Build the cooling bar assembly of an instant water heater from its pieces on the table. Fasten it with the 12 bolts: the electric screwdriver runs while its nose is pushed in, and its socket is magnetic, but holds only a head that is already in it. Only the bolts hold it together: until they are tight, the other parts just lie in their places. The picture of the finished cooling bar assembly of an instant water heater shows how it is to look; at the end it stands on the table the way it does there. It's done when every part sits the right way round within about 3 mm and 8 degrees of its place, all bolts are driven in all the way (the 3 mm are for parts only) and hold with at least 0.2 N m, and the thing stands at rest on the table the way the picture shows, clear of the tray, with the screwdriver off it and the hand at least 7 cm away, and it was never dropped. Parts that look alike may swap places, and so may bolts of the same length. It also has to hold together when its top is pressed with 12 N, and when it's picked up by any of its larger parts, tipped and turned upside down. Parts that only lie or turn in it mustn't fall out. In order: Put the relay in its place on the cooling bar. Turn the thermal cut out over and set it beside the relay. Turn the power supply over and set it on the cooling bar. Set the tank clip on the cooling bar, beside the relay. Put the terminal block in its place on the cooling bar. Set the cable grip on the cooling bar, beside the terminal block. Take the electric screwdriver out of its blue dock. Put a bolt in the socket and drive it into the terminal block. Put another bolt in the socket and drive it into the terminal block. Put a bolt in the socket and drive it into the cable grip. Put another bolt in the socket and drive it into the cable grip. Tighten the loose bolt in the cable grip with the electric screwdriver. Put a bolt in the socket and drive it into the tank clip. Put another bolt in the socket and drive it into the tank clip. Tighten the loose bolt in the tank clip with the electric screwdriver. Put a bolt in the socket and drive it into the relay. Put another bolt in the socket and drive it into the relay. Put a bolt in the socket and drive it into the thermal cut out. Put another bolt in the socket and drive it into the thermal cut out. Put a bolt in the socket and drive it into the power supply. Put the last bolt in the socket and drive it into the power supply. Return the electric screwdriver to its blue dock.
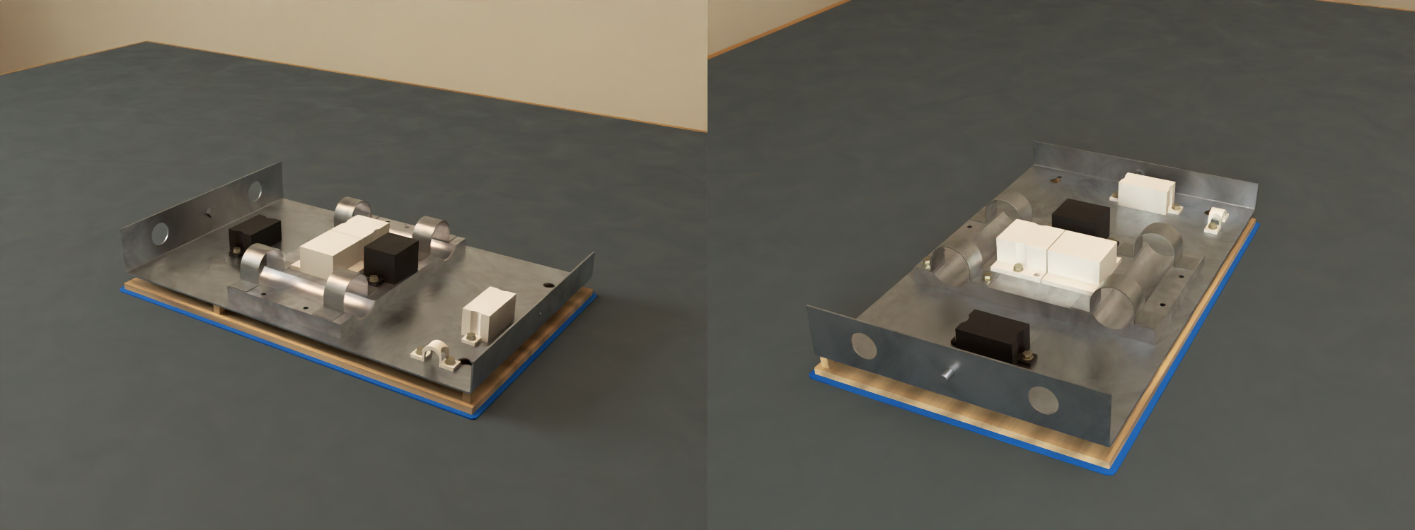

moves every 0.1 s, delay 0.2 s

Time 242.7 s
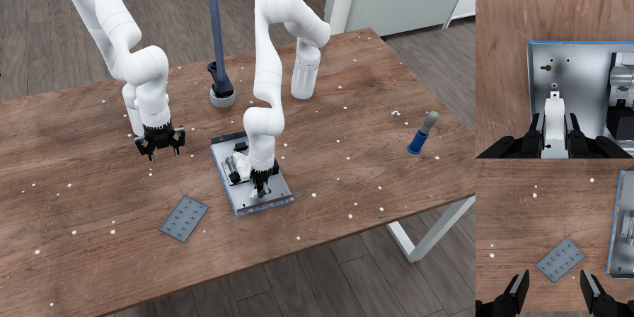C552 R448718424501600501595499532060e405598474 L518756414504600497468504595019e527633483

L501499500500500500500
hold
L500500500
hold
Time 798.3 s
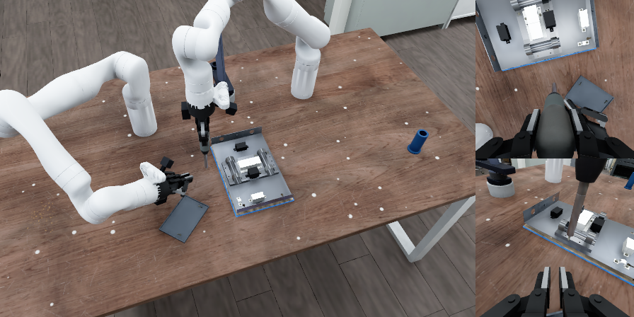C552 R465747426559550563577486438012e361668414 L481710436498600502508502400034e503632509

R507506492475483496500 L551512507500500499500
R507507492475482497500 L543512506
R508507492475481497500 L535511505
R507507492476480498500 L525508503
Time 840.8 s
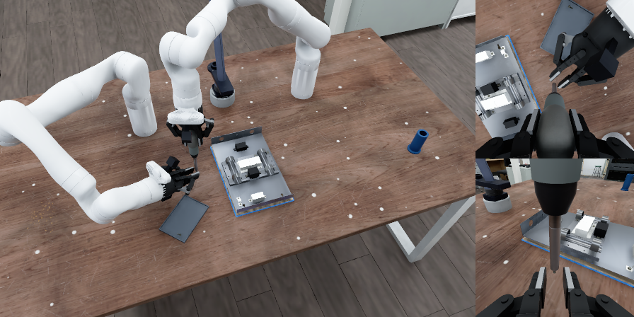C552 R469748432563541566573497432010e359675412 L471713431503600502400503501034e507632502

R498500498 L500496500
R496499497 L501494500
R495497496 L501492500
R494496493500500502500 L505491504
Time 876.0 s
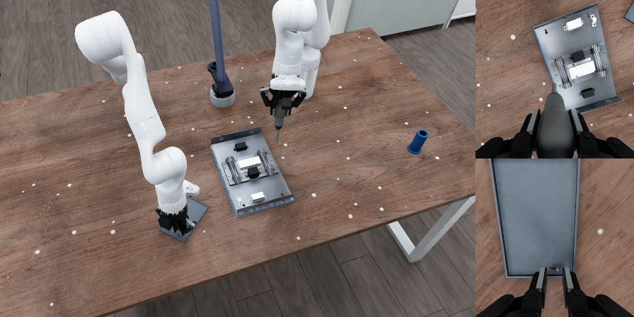C552 R460765388501600500589499454019e428624427 L536704453503600501400503502034e544600530

R500507500
R500505500500500500500
R500503500
R500502500
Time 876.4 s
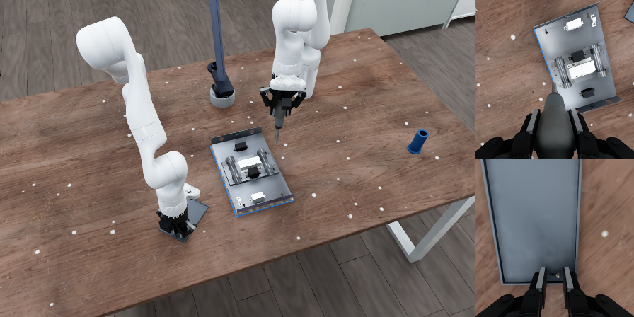C552 R460768388501600501588499453019e428625426 L536704453503600501400503502034e544600530

hold
R500500499500500500481
hold
hold
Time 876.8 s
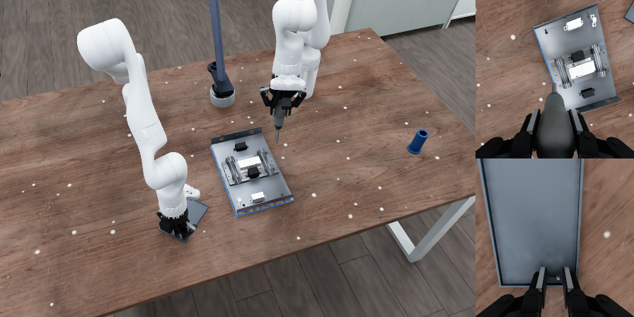C552 R460769388501600500588499453019e429626425 L536704453503600501400503502034e544600530

hold
hold
hold
hold
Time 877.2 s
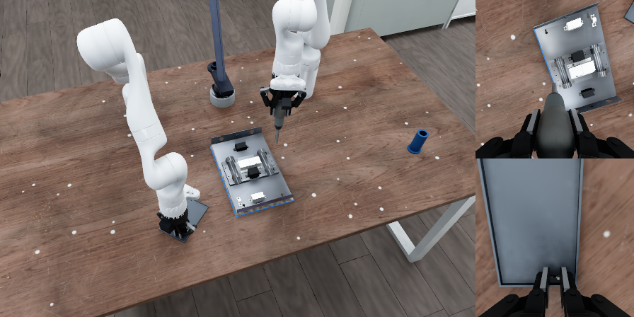C552 R460769388501600501588499453012e429626425 L536704453503600501400503502034e544600530

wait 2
R500500501
R500499501
R500498502
R501497502
R502498504
R503499505
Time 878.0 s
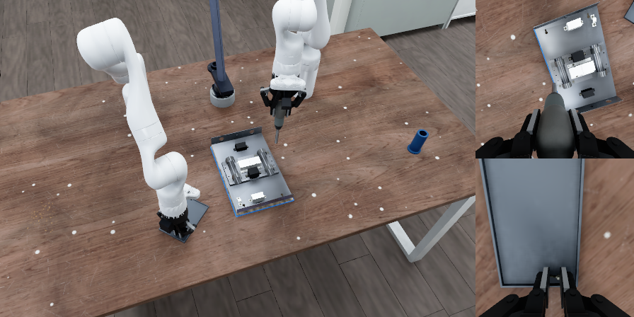C552 R460768388501600501588499453012e429625426 L536704453503600501400503502034e544600530

R503500505
R502501503
R501502502
R501502501500500500514
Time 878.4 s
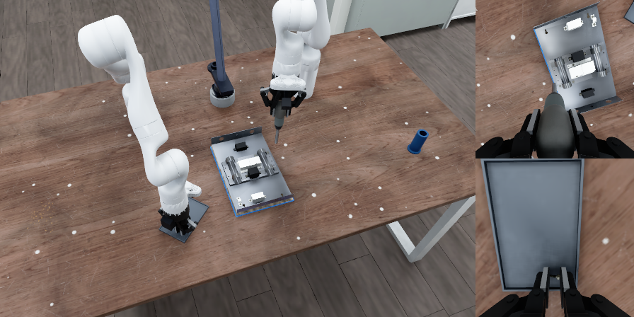C552 R461768390501600500588499453012e429625427 L536704453503600501400503502034e544600530

R500502501500500500507
hold
hold
hold
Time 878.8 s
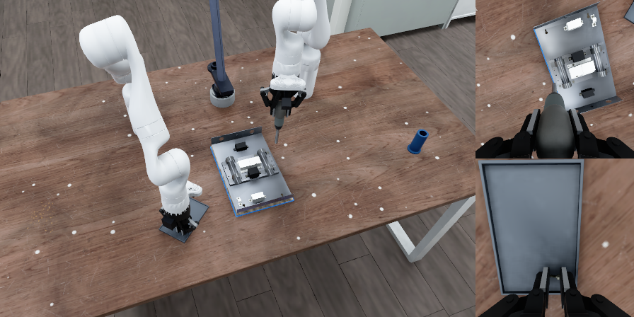C552 R461768390501600500588499453019e430625427 L536704453503600501400503502034e544600530

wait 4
R500499500
R501497500
R501494500
R501492499
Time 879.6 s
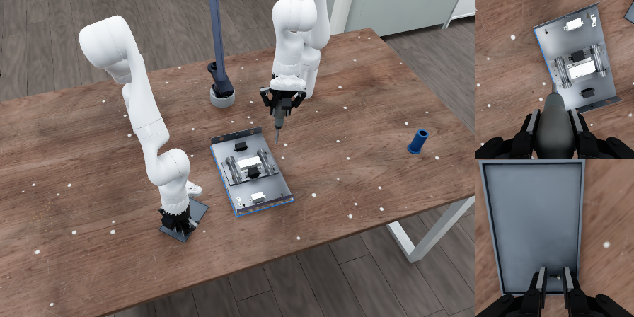C552 R461769391501600500588499453019e430625427 L536704453503600501400503502034e544600530

R500492499
R500494500
R500497500
R500499500
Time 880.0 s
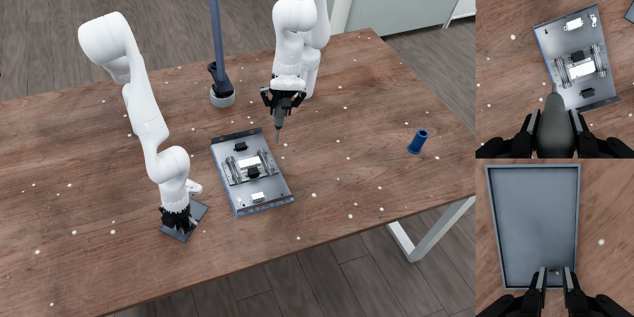C552 R461766390501600500588499453019e429623428 L536704453503600501400503502034e544600530

hold
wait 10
R500499500500501500500
R500499500500503500500
R500500500500506500500
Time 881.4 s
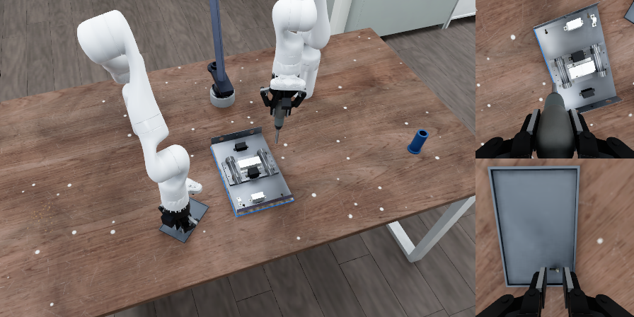C552 R461765390501600500588499453019e429623428 L536704453503600501400503502034e544600530

R500500500500510500500
R499500500500514500490
R498499500500519500500
R498499501500522500500
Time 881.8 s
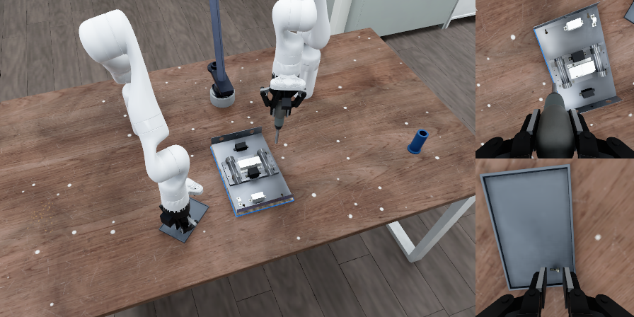C552 R461765390501600500582499443019e430623429 L536704453503600501400503502034e544600530

R499499501500524500500
R499499501500525500500
R498500500500526500500
R498499500500525500500e512498506
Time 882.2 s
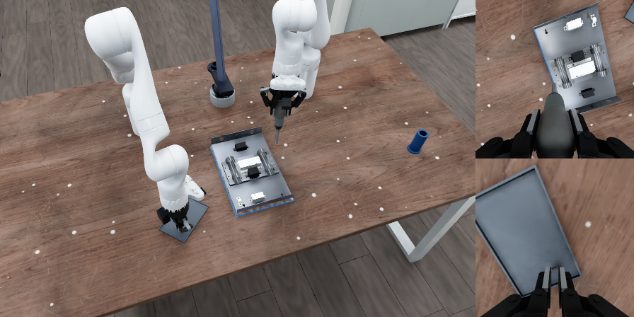C552 R461764389501600500559499420008e432622431 L536704453503600501400503502034e544600530

R498499500500525500500
R499499501500525500500
R499500500500525500500
R499500500500525500500
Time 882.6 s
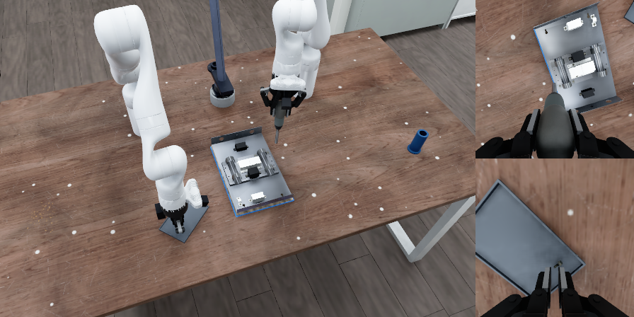C552 R461764388501600500526499403008e437621433 L536704453503600501400503502034e544600530

R499499500499525500500
R499499500500525500500
R499499500500524500500
R498500500500522500500
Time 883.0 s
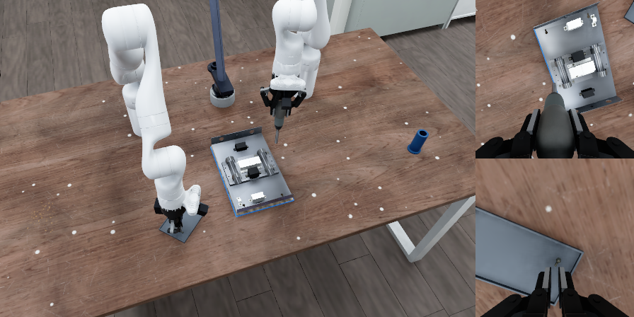C552 R460764388501600499488499401008e441621434 L536704453503600501400503502034e544600530

R498500501500518500500
R499499499500514500500
R500499500500509501500
R500500500500505500500
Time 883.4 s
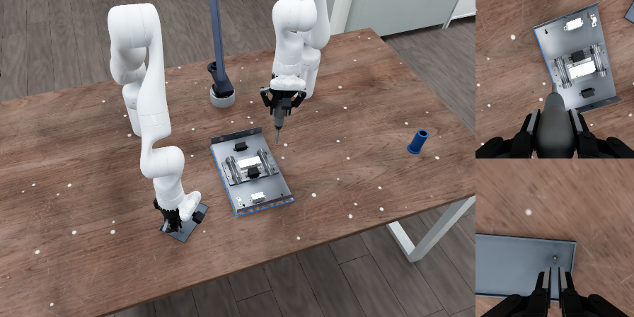C552 R459764387501600499459500409008e443621436 L536704453503600501400503502034e544600530

R500501501500502500500
R499500500
hold
hold
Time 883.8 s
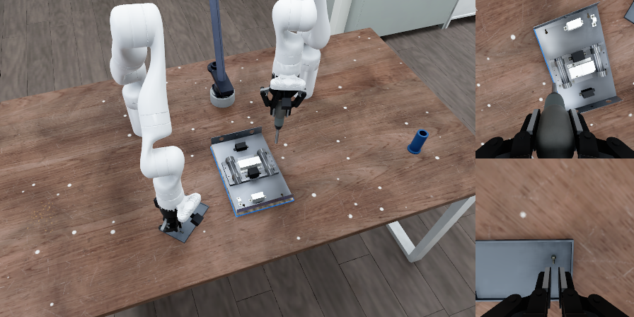C552 R459764387501600499453499412008e445621436 L536704453503600501400503502034e544600530

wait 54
R500502500
R501504500
R501506501
R501507501500499500500
R500507501
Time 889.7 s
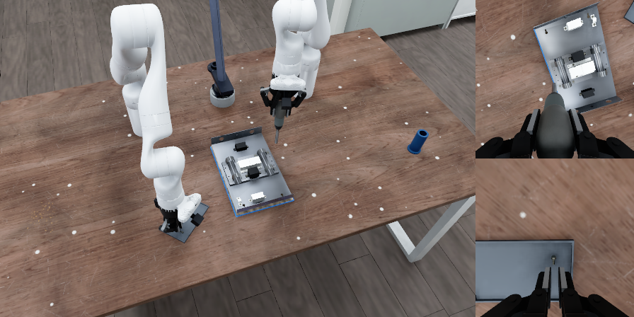C552 R459764387501600499453499412008e445621436 L536704453503600501400503502034e544600530

R499507501
R499505500
R500505501
R500503500
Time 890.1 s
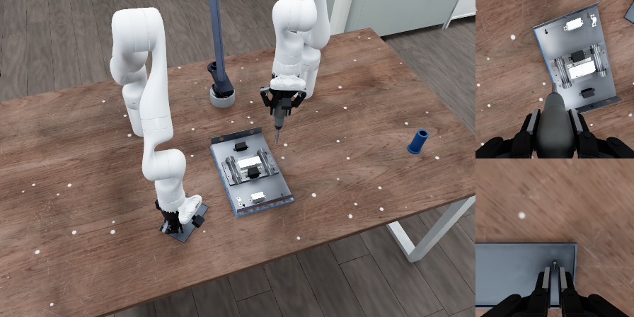C552 R459767387501600499454499411008e445623434 L536704453503600501400503502034e544600530

R500502500
hold
R500500500500500500492
hold
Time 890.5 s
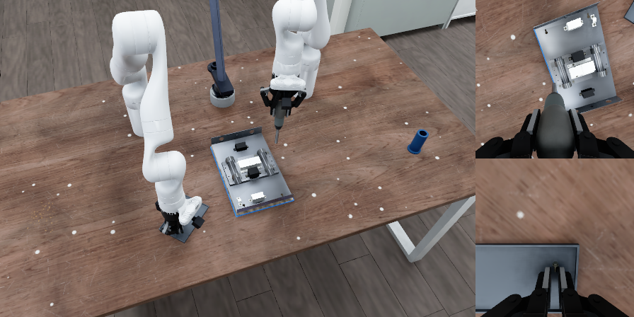C552 R459769387501600499454499411008e446623434 L536704453503600501400503502034e544600530

hold
hold
hold
hold
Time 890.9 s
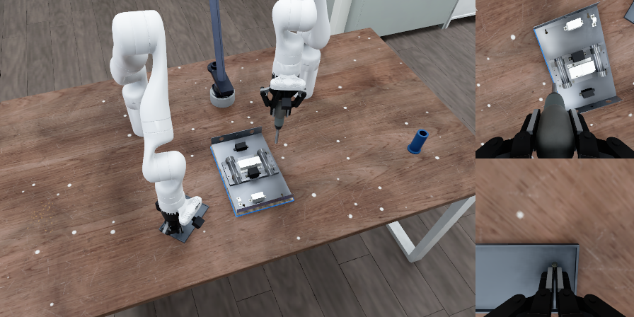C552 R459769387501600499454499411002e446623434 L536704453503600501400503502034e544600530

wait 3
R500497499
R500492499
R500489499
R500489500
R500493501
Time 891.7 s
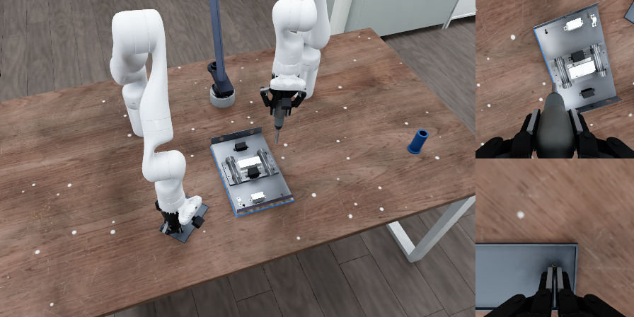C552 R459767387501600499454499411002e445623434 L536704453503600501400503502034e544600530

hold
hold
hold
hold
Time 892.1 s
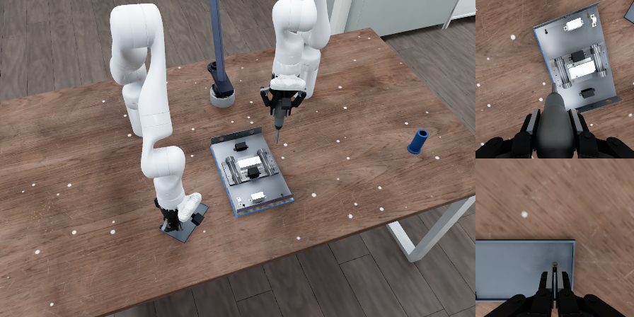C552 R459764387501600499454499411002e445621436 L536704453503600501400503502034e544600530

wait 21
L498499500
R501499502501497498500 L494499498
R501497505503494496500 L486498496
R502495510506491493500 L477497492
R503494514509488489500 L468497490
R504494518510485486500e453503482 L462498488
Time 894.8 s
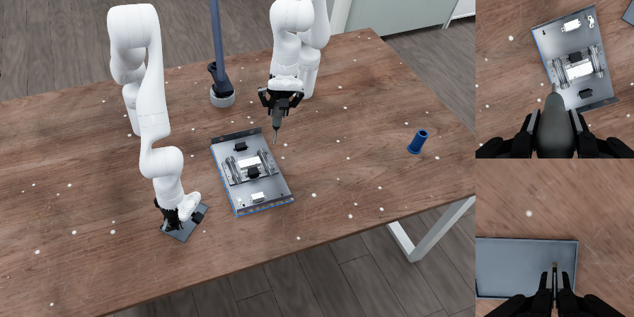C552 R459764388503600501458502409002e442621435 L534704452503600501400503502034e542601529

R504494519511483484500e443508478 L457498487
R504494522511481483500e436515475 L453499485
R504494523511481481500e431523474 L450499482
R505494524511481478500e428531473 L449501481
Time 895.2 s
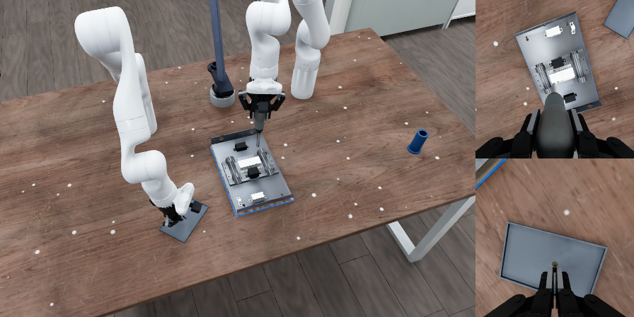C552 R462761396519597516480520404002e425621429 L518703447503600501400503502034e534605524

R505492524510480476500e427540475 L449501481
R505492525509481474500 L449504482
R505493524508482473500 L450506482
R506494525507483472500 L453508484
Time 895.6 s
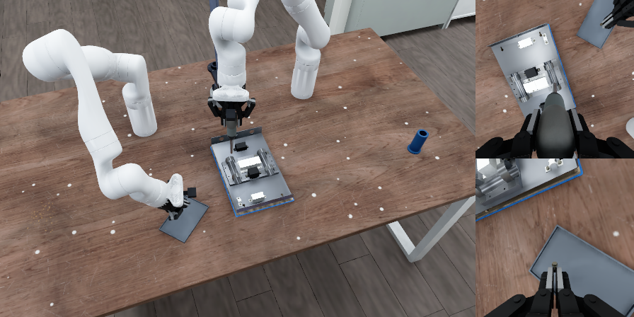C552 R464757407538585537515533407002e396632420 L497703440503600501400503502034e521614516

R506494526506484470500 L460507487e478528482
R506495527506485469500 L467506491
R505496526505487469500 L477504493
R506496523504490471500 L487503495
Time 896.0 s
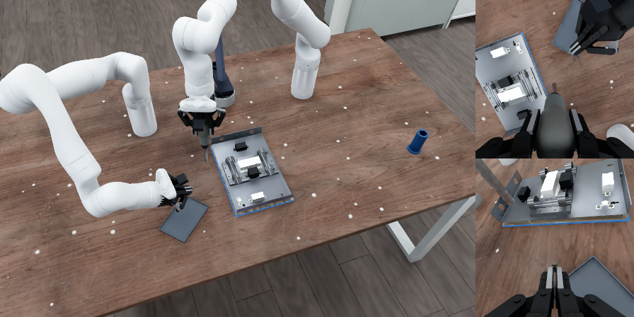C552 R466752418556562555551527418002e376651413 L477706434503600501400503502034e510626507

R505496519503492476500 L495501497
R504496516502494481500
R502498511502496487500
R501500506501498492500
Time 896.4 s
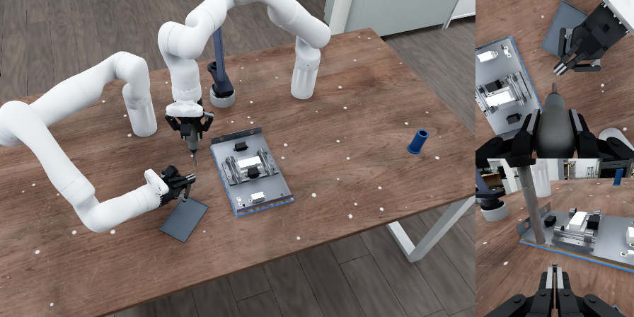C552 R468750428566534567570506429002e363676410 L470708432503600501400503502034e507631503

hold
hold
hold
hold
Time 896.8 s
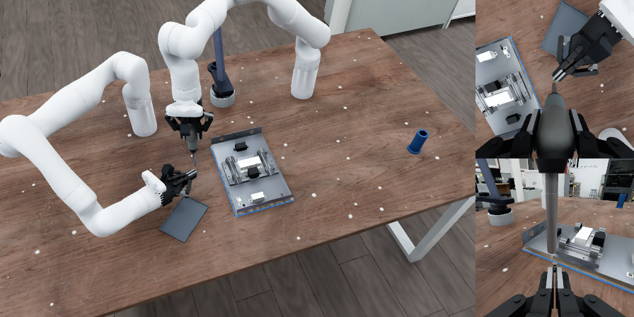C552 R468749431567525570573497431002e360684410 L470708432503600501400503502034e507631503

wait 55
L500500499
L499503496
L499505495
L500506496
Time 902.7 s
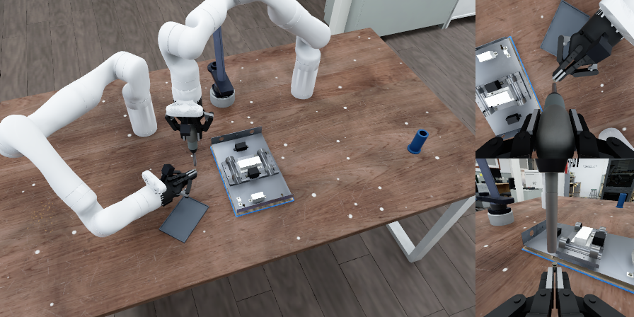C552 R468749431567525570573497431002e360684410 L470708432503600501400503502034e507631503

L500505499
L500505500
L500504501
L501501500
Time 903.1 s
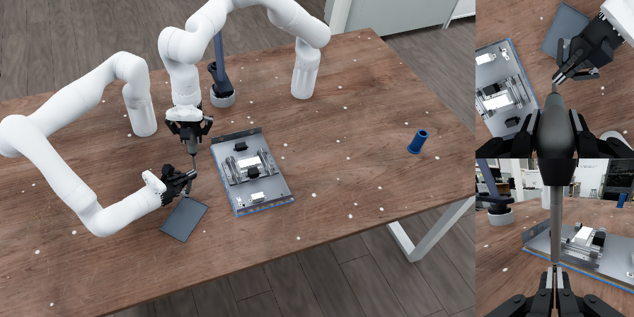C552 R468749431567525570573497431002e360684410 L470710430503600501400503502034e506633502

R500499500 L502500501
hold
L500499502
L498500501
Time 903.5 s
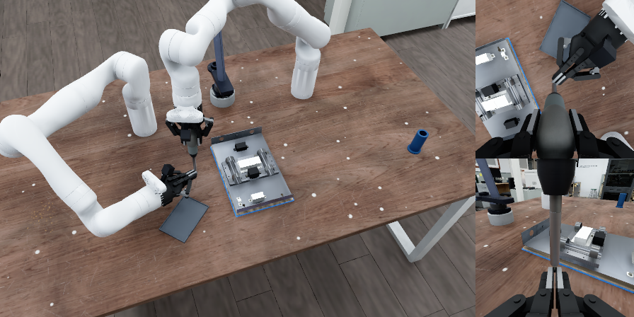C552 R468749431567525570573497431002e360684410 L470711430502600501400502502034e507632503

L498500500
L499500498
L500500498500497500500
L501500499500492500500
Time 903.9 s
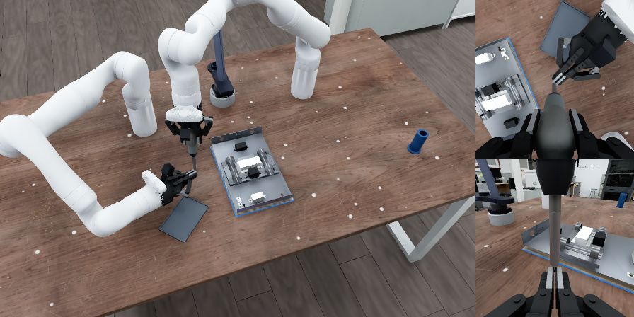C552 R468749431567525570573497431002e360684410 L470711430503600501400503502034e506633502

L501500501500486500500
L501500501500480500500
L500500501500475500500
L500501500500474500500
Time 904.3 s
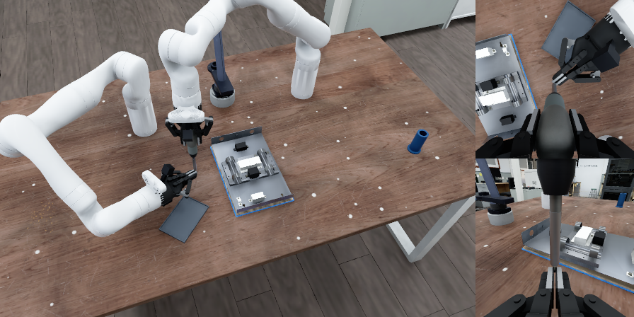C552 R468749431567525570573497431002e360684410 L470711430502600501400502491034e506633502

L500501500500474500500
L500500500500474500500
L500500500500473500500e492506502
L500500500500473499500
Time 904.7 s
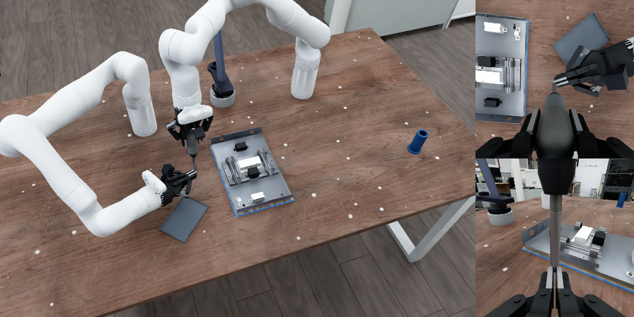C552 R468749431567525570573497431002e360684410 L471712431501600502411502455034e504633503

L499500500500474499500
L500500500500474500500
L500500500500474500500
L500499500500474500500
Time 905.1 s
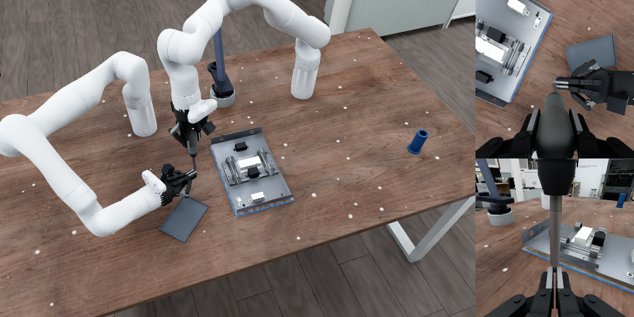C552 R468748431567525570573497431002e360684410 L471711433501600502435503424034e502636504

L499500500500474500500
L500499500500473500500
L500500500500473500500
L500500500500474500500
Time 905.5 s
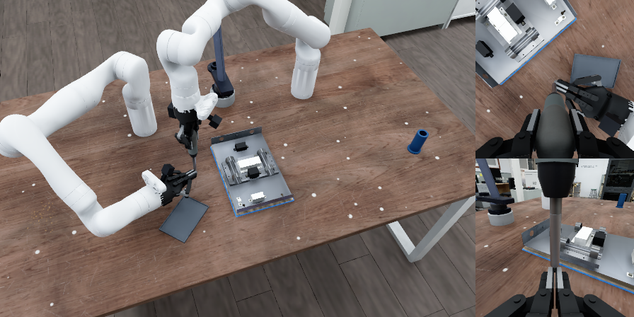C552 R468749431567525570573497431002e360684410 L471712434500600503469502405034e500637504

L500500500500478500500
L500500500500488500500
hold
hold
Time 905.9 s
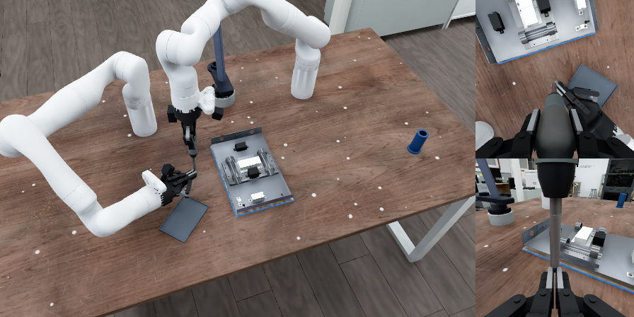C552 R468749431567525570573497431002e360684410 L470712434499600502505502400034e499638505

hold
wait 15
R500500500500500500514
R500500500500500500504
hold
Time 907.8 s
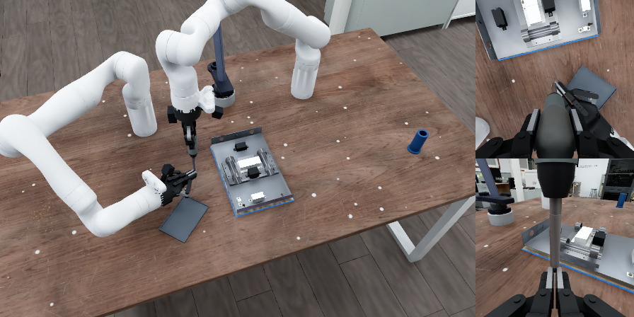C552 R468749431567525570573497431002e360684410 L470712434499600502508502400034e499638505

hold
hold
R499500500 L500497500
R498500499 L501496500
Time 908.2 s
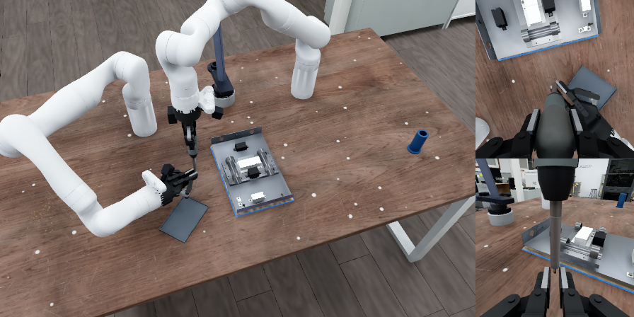C552 R468749431567525570573497431010e360684410 L470712434499600502508502400034e499638505

R497499496 L501494500
R495498494 L502493501
R493496491 L504492505
R490494489 L508493510
